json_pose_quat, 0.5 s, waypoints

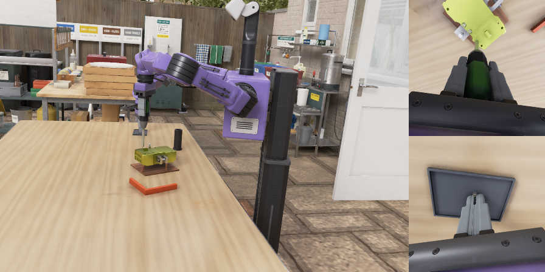R 586 -431 776, -4 -2 -100, 47 -88 0, 2. L 455 129 998, 1 -1 -100, 26 96 0, 32. Base. Camera 132 1656 1320, 4 -97 -25, -100 -6 7
{"right": {"position": [0.586, -0.431, 0.776], "rotation": [0.005, 0.970, 0.240, -0.022], "gripper": 0.002}, "left": {"position": [0.455, 0.129, 0.998], "rotation": [0.003, 0.133, 0.991, -0.002], "gripper": 0.032}, "base": [0.000, 0.000, 0.000]}

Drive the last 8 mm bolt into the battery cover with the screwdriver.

{"right": {"position": [0.587, -0.431, 0.775], "rotation": [0.005, 0.970, 0.240, -0.024], "gripper": 0.004}, "left": {"position": [0.456, 0.130, 0.994], "rotation": [0.003, 0.133, 0.991, 0.001], "gripper": 0.026}}
